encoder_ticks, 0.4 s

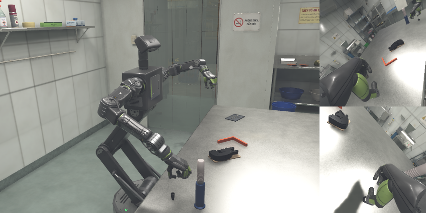R joints 59 86 -82 77 122 -38 -48, 433 -550 65, 0 0 -100, 94 35 0, 13, tips 18 27 106, 17 67 108, 6 43 74, -10 40 66, -22 39 60. L joints -21 85 37 123 103 -58 -9, 399 299 288, 16 -13 -98, -75 63 -21, 16, tips 17 -25 106, 17 -69 107, 6 -44 74, -10 -40 66, -21 -39 59. Torso joints 394. Base. Camera 754 -1572 749, -35 89 -30, 93 36 -2
2717,3027,1120,2930,3437,1616,1502,13,18,27,106,17,67,108,6,43,74,-10,40,66,-22,39,60,1809,3019,2472,3450,3219,1394,1941,16,17,-25,106,17,-69,107,6,-44,74,-10,-40,66,-21,-39,59,394,0,0,2048

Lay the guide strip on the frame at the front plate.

2719,3029,1120,2936,3430,1617,1510,12,17,27,106,17,67,107,6,43,74,-10,40,66,-22,39,60,1809,3015,2473,3447,3221,1391,1936,16,17,-25,106,17,-69,107,7,-43,74,-10,-40,66,-21,-39,59,394,-7,-52,2047
